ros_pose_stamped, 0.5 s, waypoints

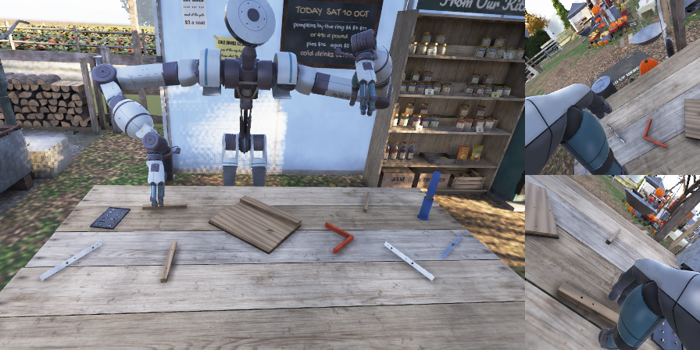R 491 -392 46, 0 0 -100, 100 5 0, 56, tips 22 20 153, 30 95 155, 6 96 154. L 560 410 500, 0 0 -100, -100 0 0, 119, tips 21 14 152, 30 -130 154, 6 -130 154. Base. Camera 1712 -74 750, -90 10 -43, 8 100 5
right_pose: {position: {x: 0.4907, y: -0.3918, z: 0.0455}, orientation: {x: -0.689, y: -0.725, z: 0.000, w: 0.002}}
right_gripper: {position: 0.0555}
right_thumb: {thumb_x: 0.0215, thumb_y: 0.0198, thumb_z: 0.1531}
right_index: {index_x: 0.0297, index_y: 0.0954, index_z: 0.1550}
right_middle: {middle_x: 0.0059, middle_y: 0.0959, middle_z: 0.1545}
left_pose: {position: {x: 0.5597, y: 0.4104, z: 0.5003}, orientation: {x: 0.707, y: -0.707, z: 0.000, w: 0.000}}
left_gripper: {position: 0.1190}
left_thumb: {thumb_x: 0.0214, thumb_y: 0.0135, thumb_z: 0.1519}
left_index: {index_x: 0.0299, index_y: -0.1296, index_z: 0.1536}
left_middle: {middle_x: 0.0058, middle_y: -0.1301, middle_z: 0.1545}
base: {forward: 0.0000, left: 0.0000, turn_left: 0.000}

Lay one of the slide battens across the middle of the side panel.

right_pose: {position: {x: 0.4982, y: -0.3725, z: 0.0214}, orientation: {x: -0.689, y: -0.725, z: 0.001, w: 0.002}}
right_gripper: {position: 0.0430}
right_thumb: {thumb_x: 0.0216, thumb_y: 0.0260, thumb_z: 0.1531}
right_index: {index_x: 0.0297, index_y: 0.0873, index_z: 0.1549}
right_middle: {middle_x: 0.0059, middle_y: 0.0904, middle_z: 0.1545}
left_pose: {position: {x: 0.5601, y: 0.4105, z: 0.5004}, orientation: {x: 0.707, y: -0.707, z: 0.000, w: 0.001}}
base: {forward: 0.0005, left: -0.0003, turn_left: 0.000}
